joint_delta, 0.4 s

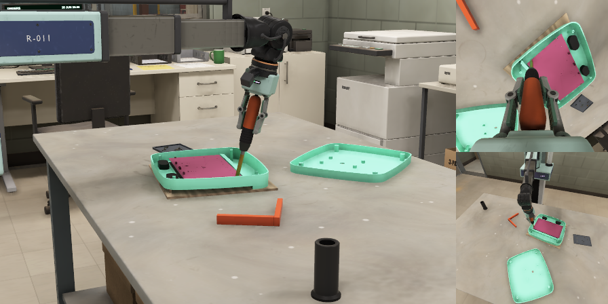R joints -11 88 150 150 9 -98 -33, 744 176 162, -20 13 -97, -68 70 24, 30. Torso joints 675. Base. Camera 55 -1239 473, 40 89 -23, 91 -41 -1

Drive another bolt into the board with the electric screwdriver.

R513489508508524492493490 T499 B500500500
